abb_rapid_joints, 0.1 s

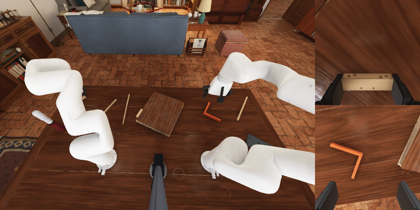R joints 50 -40 -42 140 -26 73 33, 389 -333 240, 0 2 -100, 18 98 2, 87. L joints -15 39 -26 100 22 47 -2, 526 679 37, 0 0 -100, 75 -66 0, 70. Camera -87 2 799, 59 2 -81, 3 -100 0
T_ROB_R: MoveAbsJ [49.6,-39.8,-41.9,140.3,-25.5,72.6,33.3], vmax, fine, tool0;
T_ROB_R: g_MoveTo 87.5;
T_ROB_L: MoveAbsJ [-14.8,38.7,-25.6,99.6,21.8,46.8,-1.9], vmax, fine, tool0;
T_ROB_L: g_MoveTo 70.4;

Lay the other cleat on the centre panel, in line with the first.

T_ROB_R: MoveAbsJ [50.1,-40.6,-40.4,141.1,-22.7,71.3,35.8], vmax, fine, tool0;
T_ROB_R: g_MoveTo 54.5;
T_ROB_L: MoveAbsJ [-12.2,33.6,-27.3,100.6,19.2,52.5,1.3], vmax, fine, tool0;
T_ROB_L: g_MoveTo 62.0;
